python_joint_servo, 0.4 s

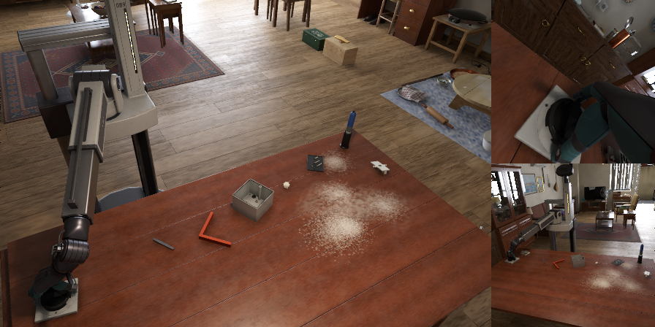R joints 20 75 228 -38 -77 89, 671 -339 798, -9 2 -100, -19 -98 0, 93, tips 15 -10 122, 24 104 119, 7 105 123, -9 32 78, -19 33 70. Torso joints 678. Base. Camera 1477 -110 1919, -65 38 -66, 48 88 3
arm.servo_j([0.343, 1.317, 0.228, -0.667, -1.349, 1.551])
arm.gripper.move(0.093)
arm.move_thumb(0.015, -0.010, 0.122)
arm.move_index(0.024, 0.104, 0.119)
arm.move_middle(0.007, 0.105, 0.123)
arm.move_ring(-0.009, 0.032, 0.078)
arm.move_little(-0.019, 0.033, 0.070)
torso.move(0.678)
base.move(0.000, 0.000, 0.000)

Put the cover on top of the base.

arm.servo_j([0.343, 1.305, 0.229, -0.669, -1.339, 1.558])
arm.move_ring(-0.009, 0.031, 0.078)
arm.move_little(-0.018, 0.033, 0.070)
